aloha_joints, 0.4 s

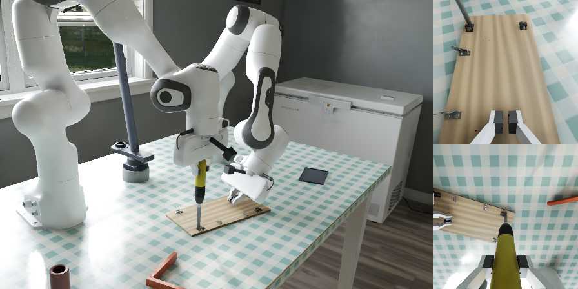R joints 20 -10 10 153 2 37 28, 421 -154 198, 2 0 -100, 0 -100 0, 29. L joints 1 31 32 137 73 27 29, 407 46 28, -23 -63 -74, -94 34 0, 7. Camera 1085 -1031 635, -55 78 -31, 81 59 5
[0.017, 0.549, 0.566, 2.395, 1.270, 0.465, 0.505, 0.08, 0.345, -0.177, 0.182, 2.664, 0.040, 0.641, 0.487, 0.37]

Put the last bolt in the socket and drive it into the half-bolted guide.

[0.017, 0.549, 0.566, 2.395, 1.270, 0.465, 0.505, 0.21, 0.344, -0.177, 0.182, 2.666, 0.040, 0.638, 0.487, 0.00]
